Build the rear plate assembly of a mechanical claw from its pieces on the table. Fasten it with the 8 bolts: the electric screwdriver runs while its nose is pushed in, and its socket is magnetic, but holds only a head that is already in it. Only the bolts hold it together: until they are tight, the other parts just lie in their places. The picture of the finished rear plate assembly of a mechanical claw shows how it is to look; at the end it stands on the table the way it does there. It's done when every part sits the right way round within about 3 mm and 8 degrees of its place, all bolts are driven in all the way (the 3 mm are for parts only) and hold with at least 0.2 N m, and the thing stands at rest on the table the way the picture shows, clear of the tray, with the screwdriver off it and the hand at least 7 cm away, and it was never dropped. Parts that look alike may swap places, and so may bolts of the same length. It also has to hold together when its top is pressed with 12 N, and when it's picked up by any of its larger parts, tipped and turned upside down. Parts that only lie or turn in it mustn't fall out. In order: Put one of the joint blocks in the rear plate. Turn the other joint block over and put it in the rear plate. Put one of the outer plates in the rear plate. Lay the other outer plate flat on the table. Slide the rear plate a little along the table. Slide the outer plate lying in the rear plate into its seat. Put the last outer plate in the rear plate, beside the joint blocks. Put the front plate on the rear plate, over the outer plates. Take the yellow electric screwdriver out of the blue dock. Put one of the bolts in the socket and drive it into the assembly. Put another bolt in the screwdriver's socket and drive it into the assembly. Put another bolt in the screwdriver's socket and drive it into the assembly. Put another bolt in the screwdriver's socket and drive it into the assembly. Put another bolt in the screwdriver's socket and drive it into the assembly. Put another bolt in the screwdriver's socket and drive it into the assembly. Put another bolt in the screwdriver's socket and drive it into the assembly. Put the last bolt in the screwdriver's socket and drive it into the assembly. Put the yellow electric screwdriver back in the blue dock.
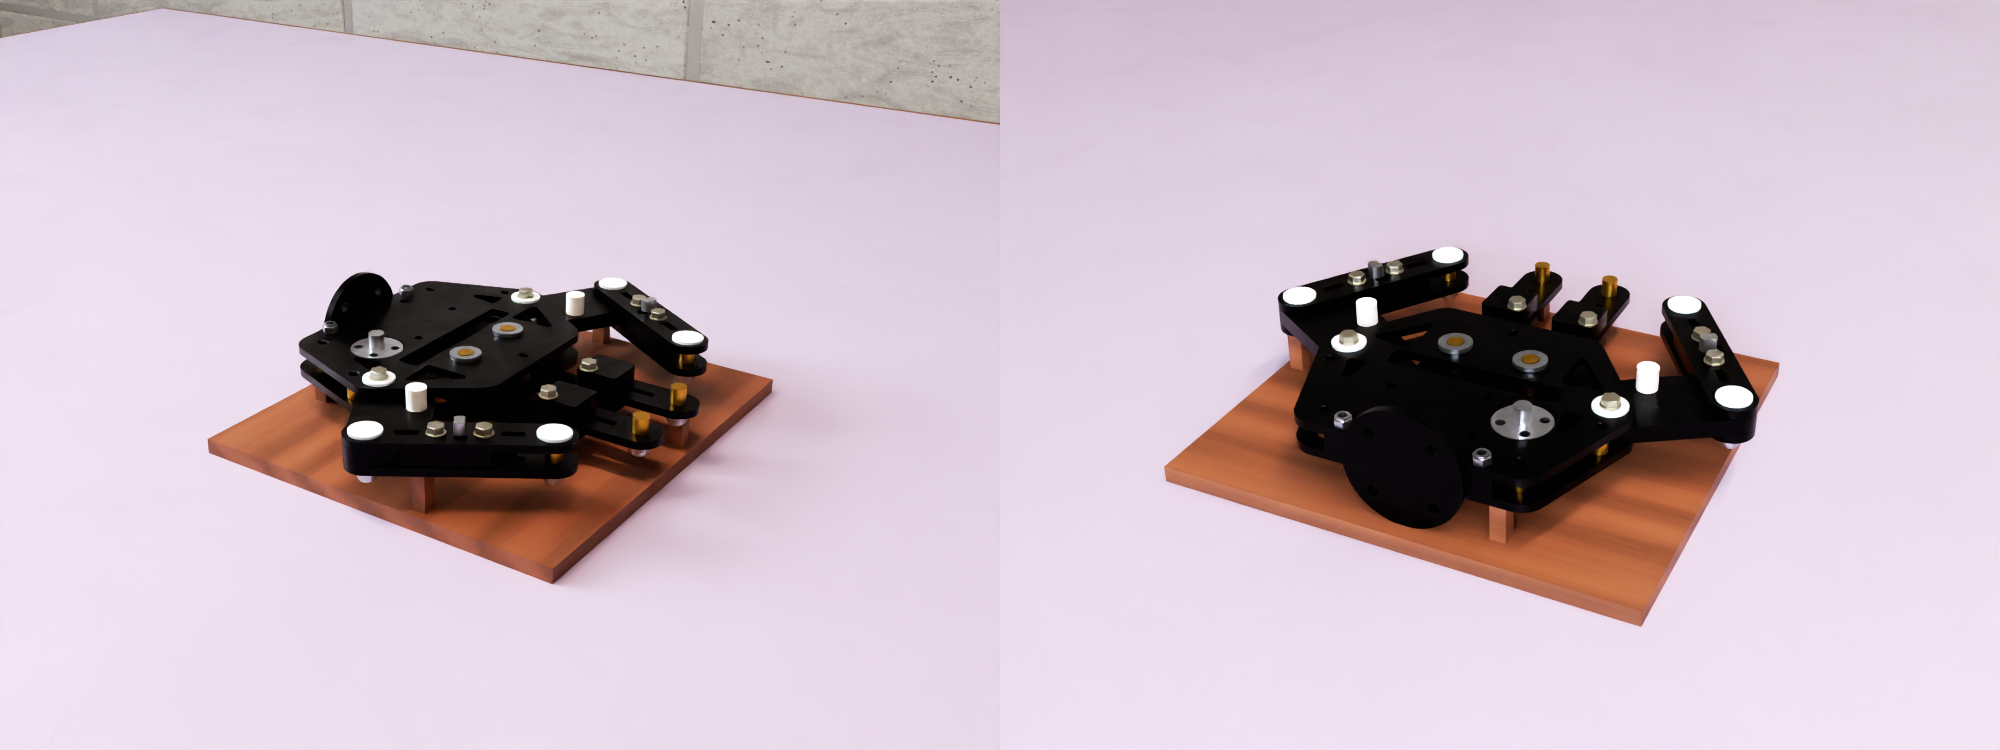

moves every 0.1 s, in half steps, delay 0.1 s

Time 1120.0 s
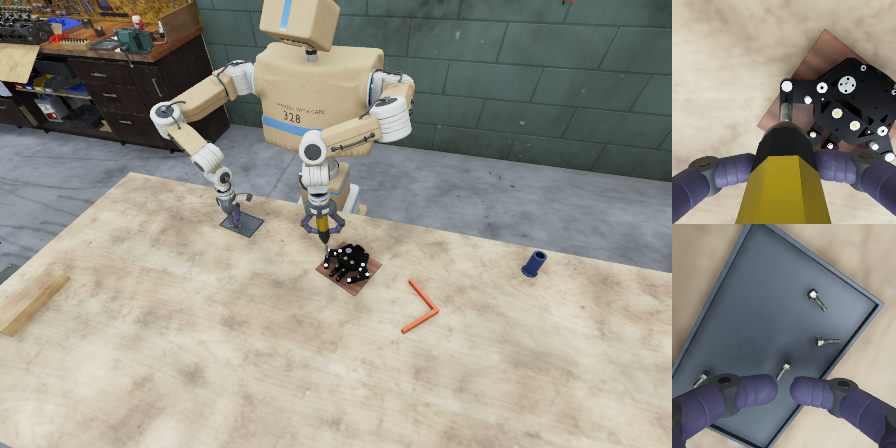C547 R396722461502600499504499400006t500488630i500511630e359630493 L481690416502600499600498496030t500524630i500478630e529606433

hold
hold
Lt500496499i500507498
Lt500491496i500515493
L502502503t500485493i500522488
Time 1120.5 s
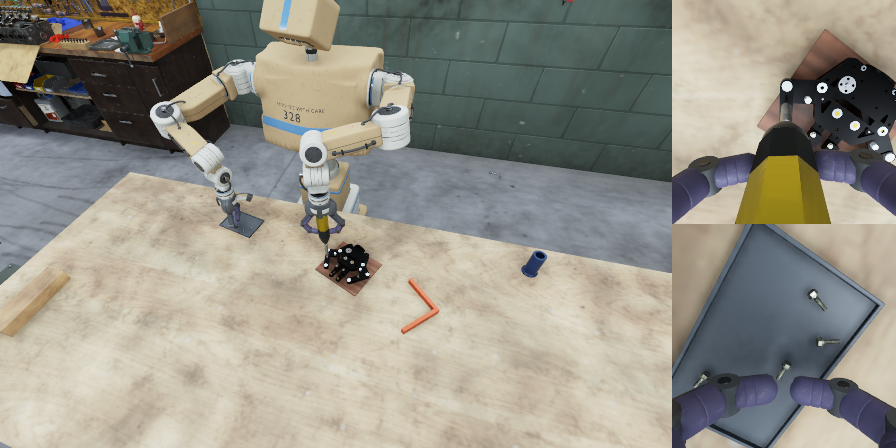C547 R396722461502600499504499400006t500488630i500511630e359630493 L481690416502600499600498496029t500524630i500478630e530608433

Lt500484492i500524486
Li500524487
L502502503t500484493
L502502503501500502500
hold
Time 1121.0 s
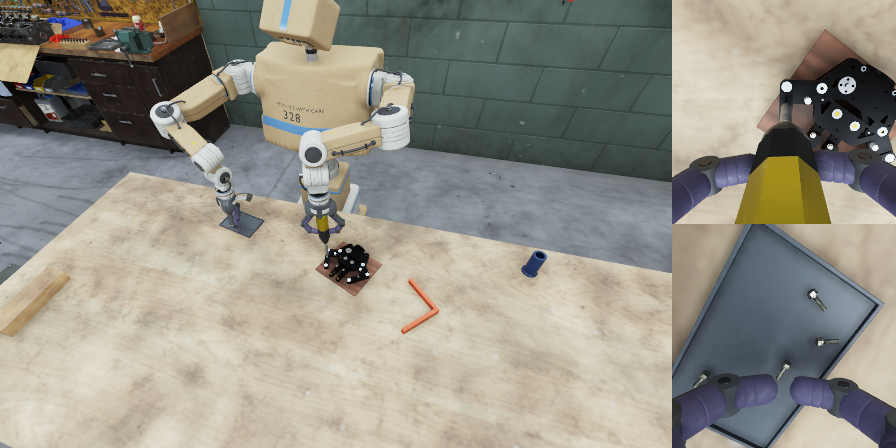C547 R396722461502600499504499400006t500488630i500511630e359630493 L481690417502600500600498496028t500523629i500478629e530608433

hold
hold
L502502503
hold
hold
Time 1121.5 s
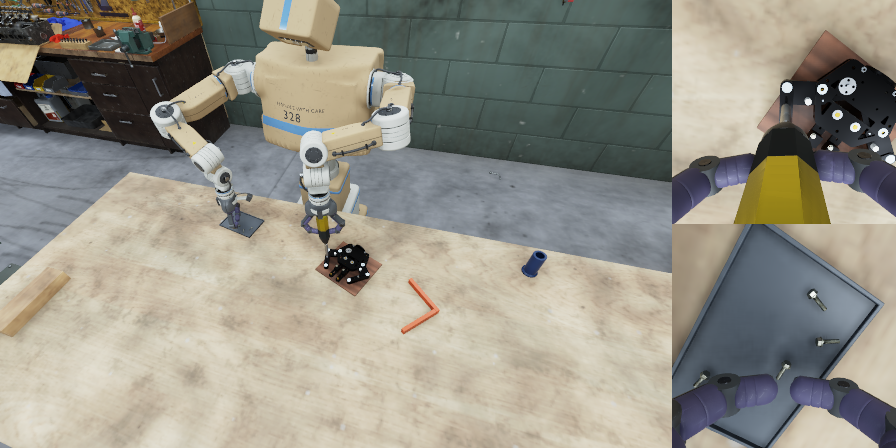C547 R396722461502600499504499400006t500488630i500511630e359630493 L481690417501600500600499496028t500523629i500478629e530609433

L501502502
hold
L502502503500500500500i500524486
L502502503
hold
